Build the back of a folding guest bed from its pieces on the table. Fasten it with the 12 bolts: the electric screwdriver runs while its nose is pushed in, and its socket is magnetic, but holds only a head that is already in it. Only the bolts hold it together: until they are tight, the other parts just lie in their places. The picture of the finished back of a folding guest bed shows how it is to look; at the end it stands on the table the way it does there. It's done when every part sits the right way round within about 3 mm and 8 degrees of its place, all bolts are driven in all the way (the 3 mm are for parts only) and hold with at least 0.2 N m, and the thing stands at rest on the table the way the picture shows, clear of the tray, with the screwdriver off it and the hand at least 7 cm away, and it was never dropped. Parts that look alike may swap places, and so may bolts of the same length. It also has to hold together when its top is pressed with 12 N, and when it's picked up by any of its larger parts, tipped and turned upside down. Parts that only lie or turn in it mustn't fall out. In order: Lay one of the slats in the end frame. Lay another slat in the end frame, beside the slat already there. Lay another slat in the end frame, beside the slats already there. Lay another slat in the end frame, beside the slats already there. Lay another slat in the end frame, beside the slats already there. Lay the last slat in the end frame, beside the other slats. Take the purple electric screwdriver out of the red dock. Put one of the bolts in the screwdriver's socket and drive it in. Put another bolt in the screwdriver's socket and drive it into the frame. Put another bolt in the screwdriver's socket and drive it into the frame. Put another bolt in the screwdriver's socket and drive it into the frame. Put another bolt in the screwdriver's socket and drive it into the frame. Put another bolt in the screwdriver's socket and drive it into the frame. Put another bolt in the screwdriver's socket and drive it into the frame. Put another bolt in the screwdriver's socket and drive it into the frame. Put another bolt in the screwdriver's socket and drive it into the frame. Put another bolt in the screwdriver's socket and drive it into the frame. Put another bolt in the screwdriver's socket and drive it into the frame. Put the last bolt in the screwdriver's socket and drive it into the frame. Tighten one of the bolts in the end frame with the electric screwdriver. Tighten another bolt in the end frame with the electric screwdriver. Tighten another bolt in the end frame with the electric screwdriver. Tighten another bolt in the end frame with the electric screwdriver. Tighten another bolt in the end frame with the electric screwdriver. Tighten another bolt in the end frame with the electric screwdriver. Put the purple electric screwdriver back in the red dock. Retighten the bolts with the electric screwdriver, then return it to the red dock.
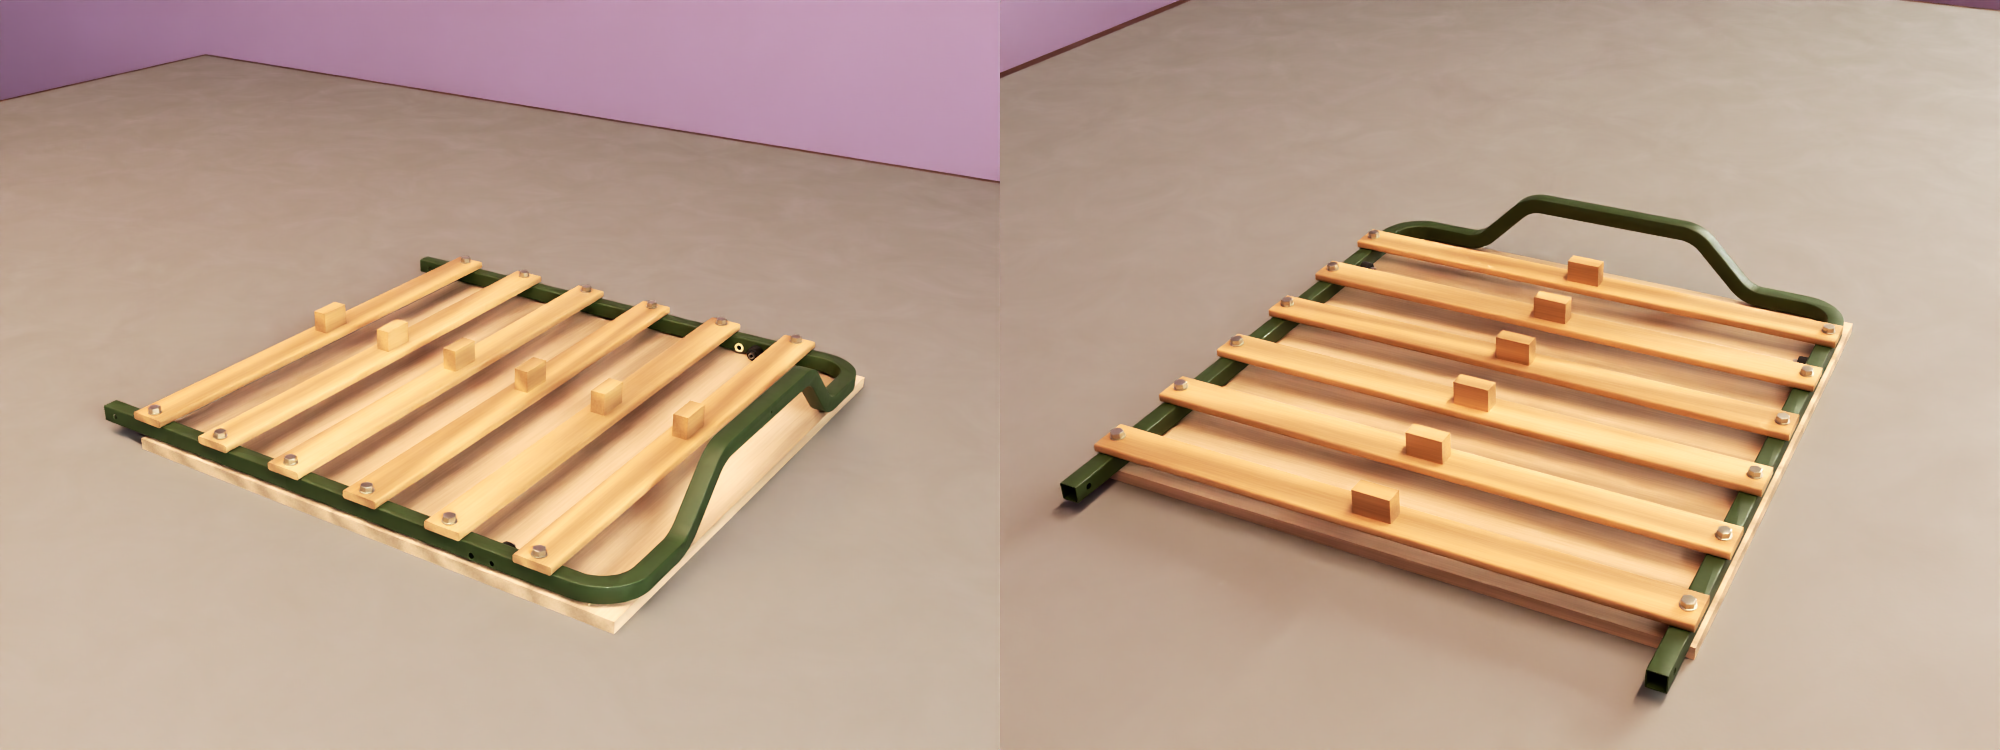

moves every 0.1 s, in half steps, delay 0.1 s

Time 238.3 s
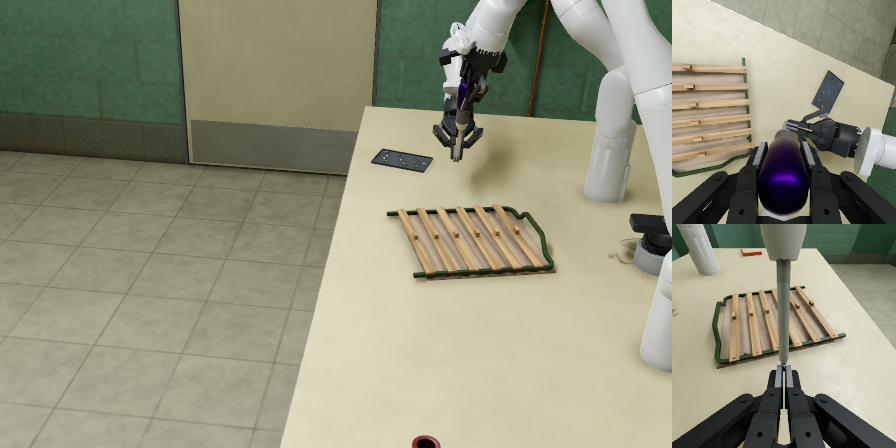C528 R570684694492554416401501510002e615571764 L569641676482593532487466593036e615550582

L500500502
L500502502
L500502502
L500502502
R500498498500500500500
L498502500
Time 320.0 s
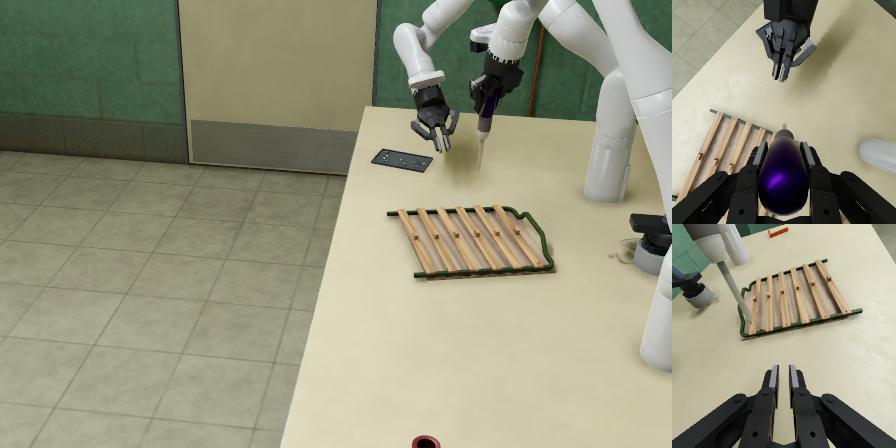C528 R563684706522563426404527494011e599576752 L584644674491593535586489551036e610549574

R483508530521528492500 L549546503480500502500
R483510530521530494500 L530544501488500503500
R485510530523530493500 L512538499494500501500
R485512528523528491500 L504532500
R485510530523528491500 L500518500
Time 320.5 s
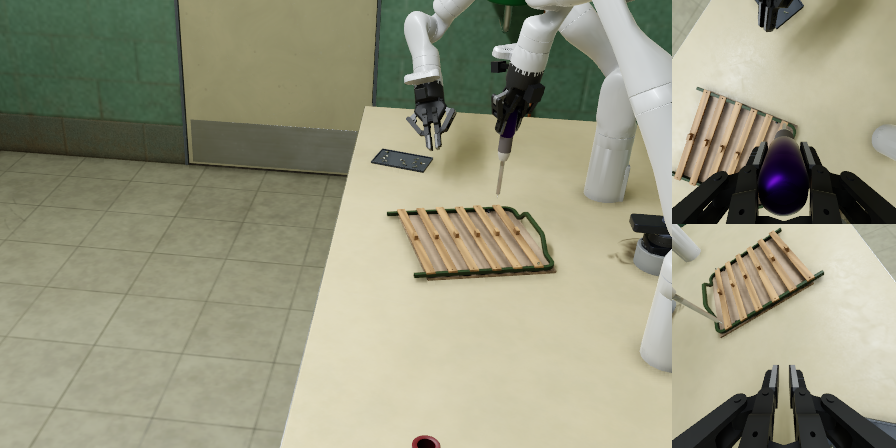C528 R559687714510575435408532523011e603568746 L595655675489598519585499552036e613553587

R483508532523528493500 L500504500
R483508530523528493500
R483512530523530493500
R483510530521530494500
R485508532521528492500
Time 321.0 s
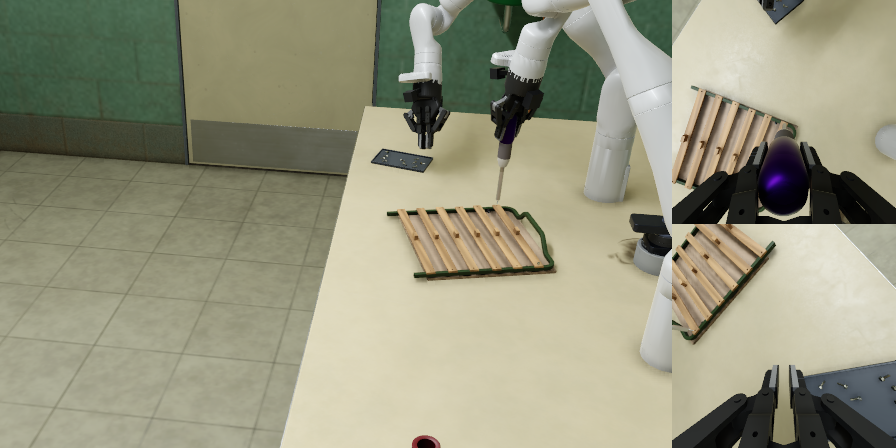C528 R554691724500588452423530556011e604562737 L595659675490598519586499552036e613554588

R485508532523528491500
R485510530523528493500
R487510532523528493500
R487510532523530491500
R485510530523530491500
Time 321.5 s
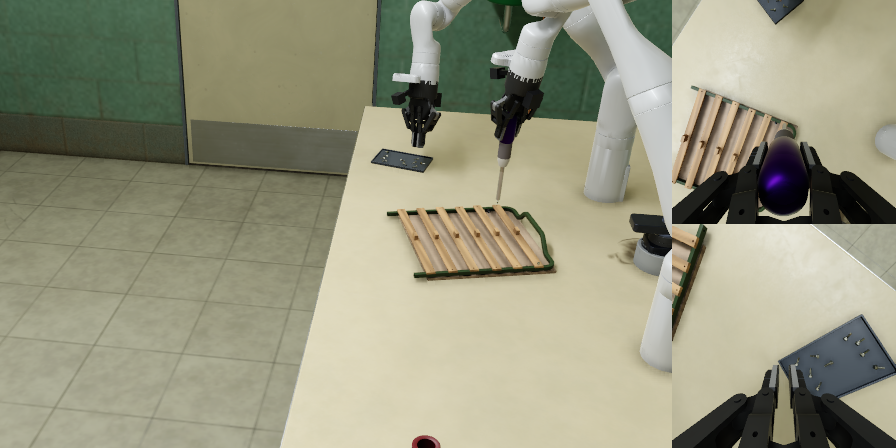C528 R550693733496596471443522579011e603560727 L595659675490598519586499552036e613554587

R485510530523528491500
R487510530523528491500e474512442
R485510530523528491500
R487516528519524494500
R490528519515516494500
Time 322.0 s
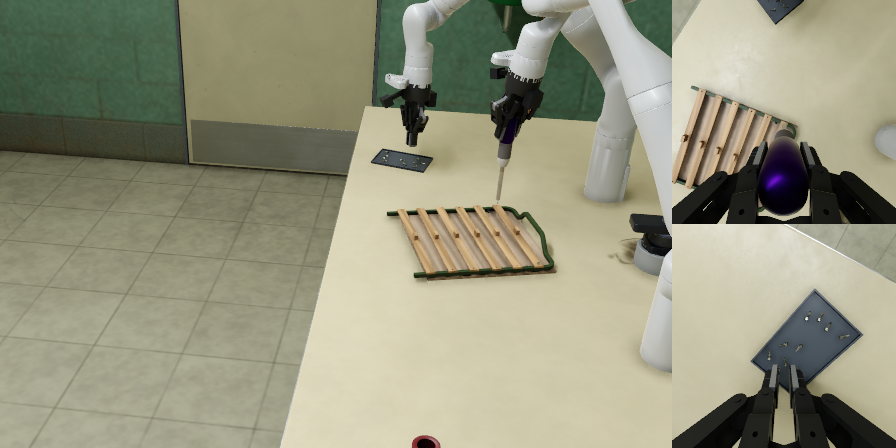C528 R546696742499600492469507595011e597562714 L595659675490598519586499552036e613554588

R495536511510508497500
R498534500
R502522502502502500500
hold
hold
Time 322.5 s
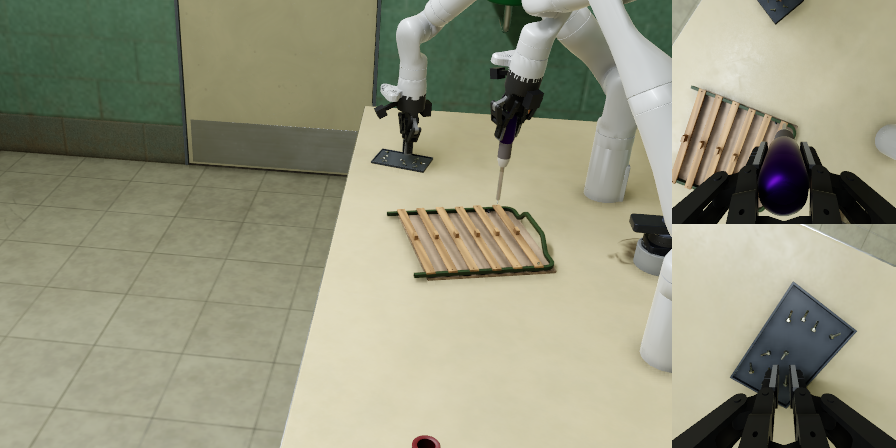C528 R545703745501600499477501597011e591567710 L595659675490598519586499552036e613554587

R500500500
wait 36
R500510500 L500500498
R500520500 L500502498
R502522500 L498504498
R500514498
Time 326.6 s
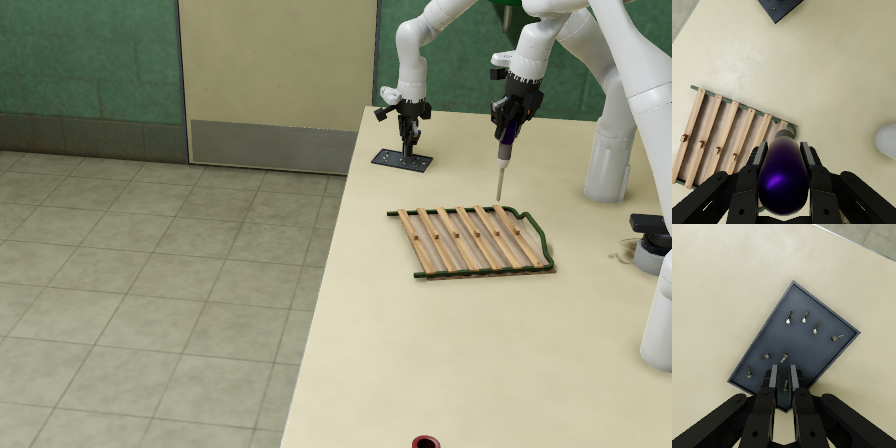C528 R545706745501600500477501597011e590568711 L595659674490598519586499552036e613554587

R500510498 L500502500
R500512498
R498508500 L502500500
R500508500
hold
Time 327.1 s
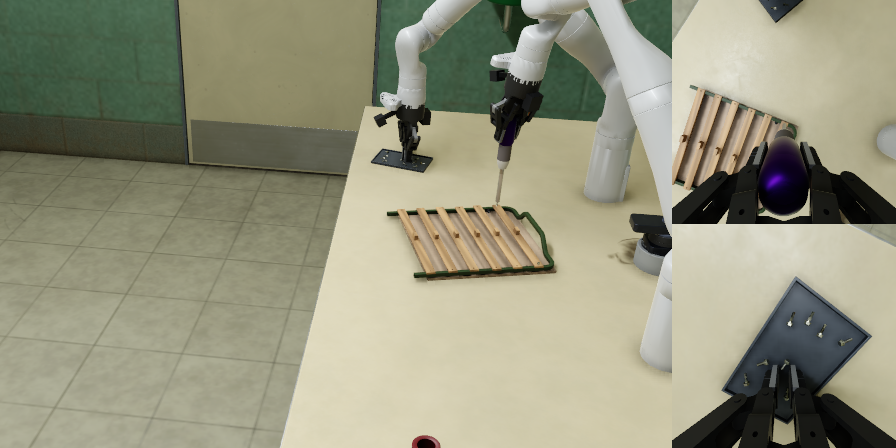C528 R545709744501600500477501597011e589570711 L595660674490598519586499552036e612554588

R500504500500500500495 L502498500
R500504500500500500495 L500498502
R500504500500500500495 L498498502
R502504500500500500494 L496498500
R502498500 L496500498
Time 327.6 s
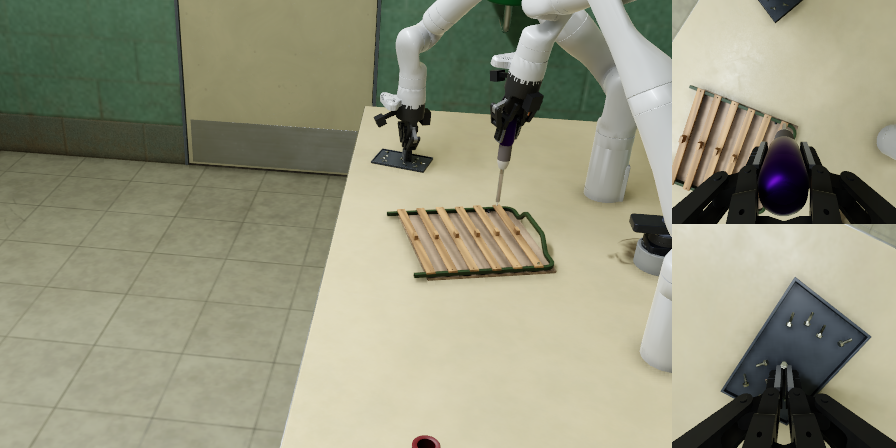C528 R545709745501600500477500597003e589570711 L595660675490598519586499552036e612554588

L498498496
R500504500 L502498496
L506496499
L506498503
L502500502
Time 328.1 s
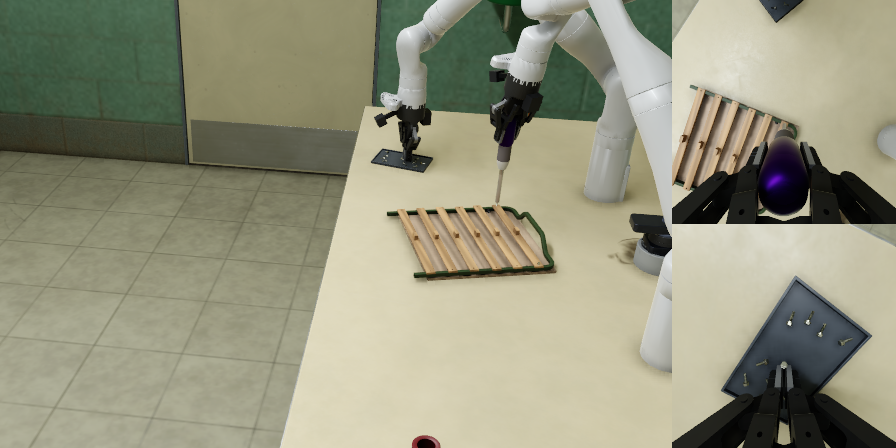C528 R545709745500600500477500597002e589570711 L595660674490598519586499552036e612554587

L496502500
hold
hold
hold
hold
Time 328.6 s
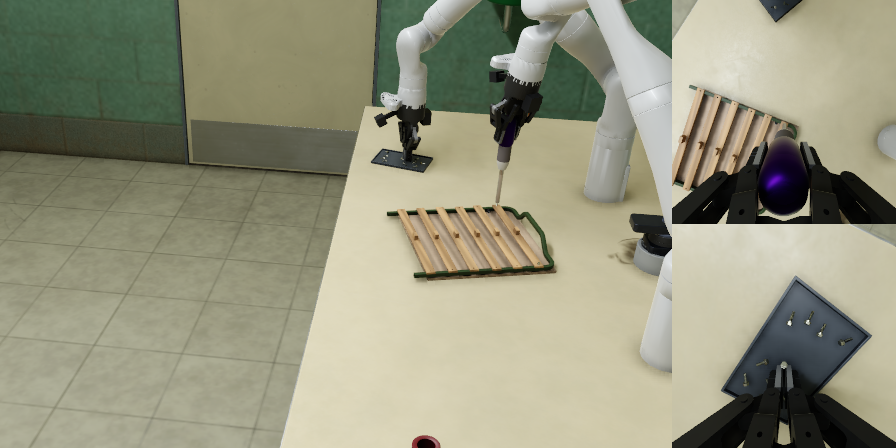C528 R545709745500600500477500597002e589570711 L595661674490598519586499552036e612554588

hold
hold
hold
hold
hold
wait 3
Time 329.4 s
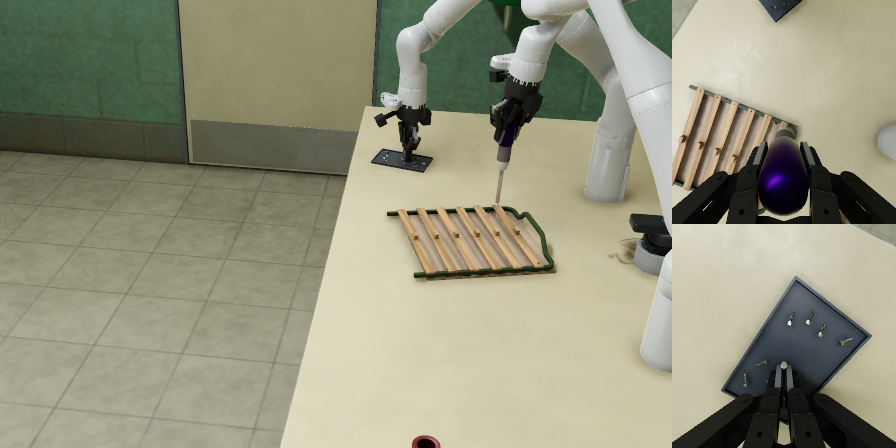C528 R545709745500600500477500597002e589570711 L595661674490598519586499552036e612554588

hold
hold
hold
hold
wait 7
R500490498 L502500500
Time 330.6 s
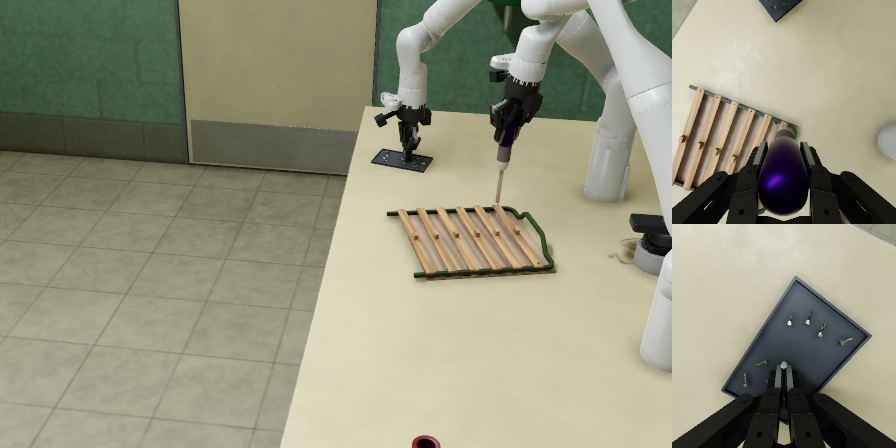C528 R545709745500600500477500597002e589570711 L595661674490598519586499552036e612554588

R500476498
R500458496498496502500 L502502500
R505450489494492503500 L500502500
R510454479491486509500 L502502500
R517466470485480512500 L502502500
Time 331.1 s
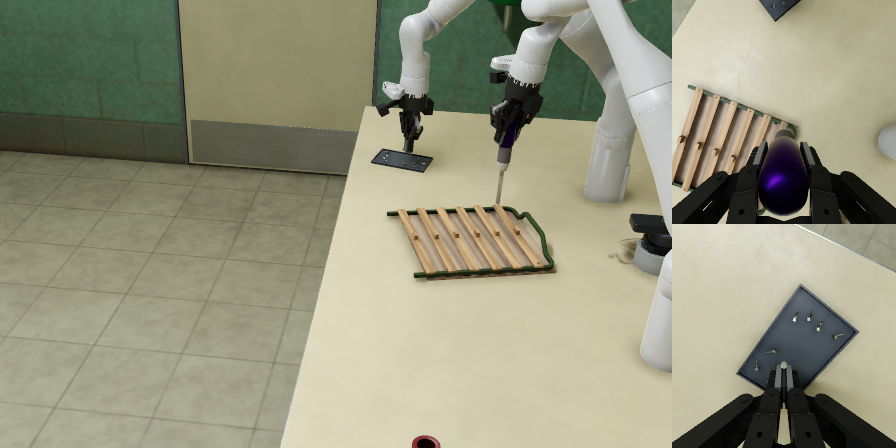C528 R546700743498600497473502596002e594565711 L595661675490598519586499552036e612555588

R520480464481478514500
R518486462480476516500e543474546
R522490459480474516500 L500500498
R522492461480474516500
R522490459480474516500
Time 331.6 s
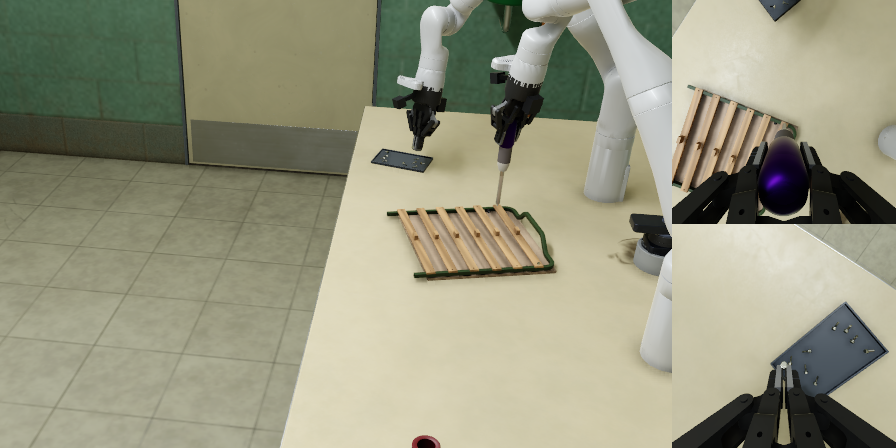C528 R550695733488598481453511588002e605556721 L595661675490598519586499552036e613554588

R520492460480474516500
R520490460480474516500
R520490460480472516500
R520492460480472516500
R520494460478474516500
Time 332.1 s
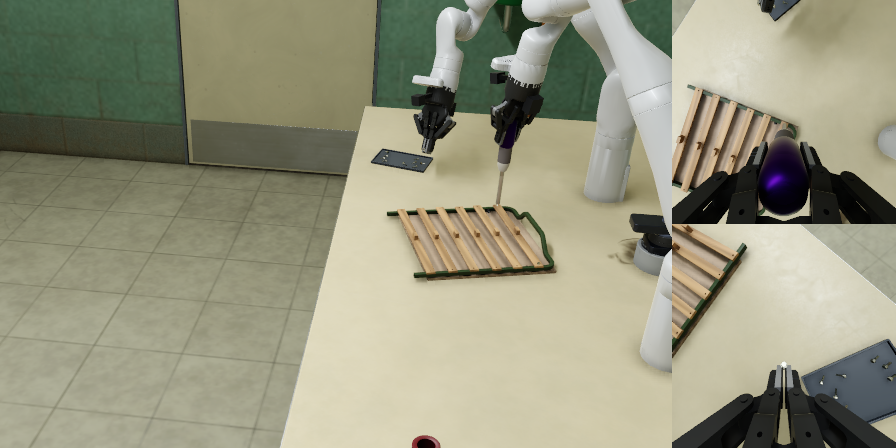C528 R556692720481589459429516569002e614555735 L595661674490598519586499552036e612554588

R522492459478474516500
R522492461480474516500
R522490461480474516500
R522490461480474516500
R522488461480474516500
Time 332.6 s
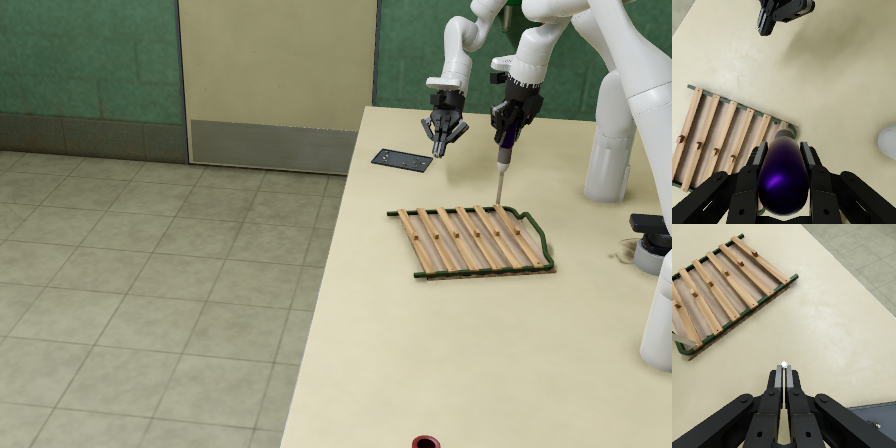C528 R561689709481577439412514546002e618559749 L595661674490598519586499552036e612554588

R524490459480474516500
R522488461480474516500e494530539
R522488461480474516500
R518492466481476514500
R517494470485478512500
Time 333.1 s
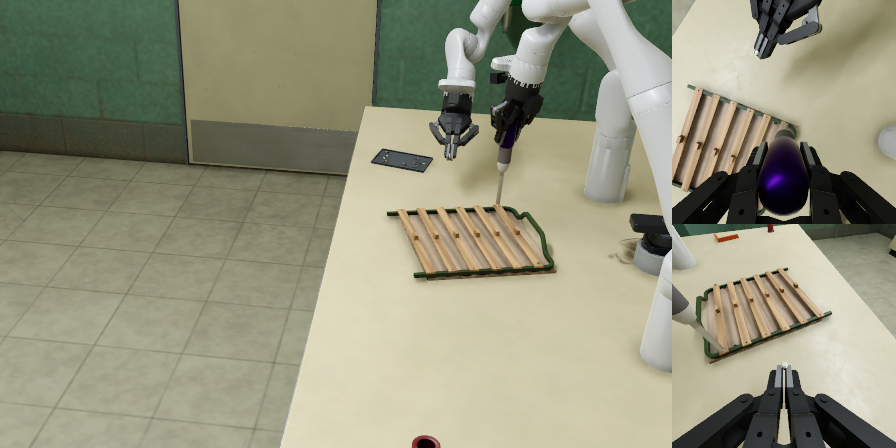C528 R568686698487562423403506522002e618566760 L595661674490598519586499552036e612554588

R514494476489484509500
R508496483491490507500
R505498491
R502500498498498500500
hold
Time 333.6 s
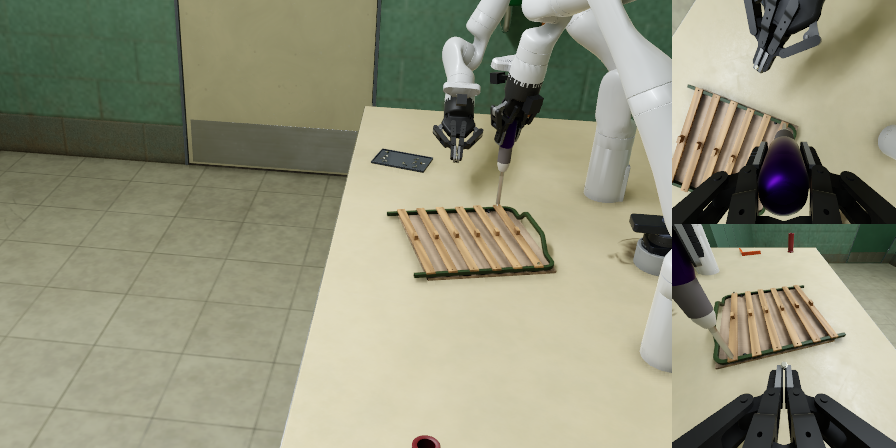C528 R570685694492555417401501511002e616572765 L595661674490598519586499552036e612554588

hold
R500500500
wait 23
L498500500
hold
L494500499
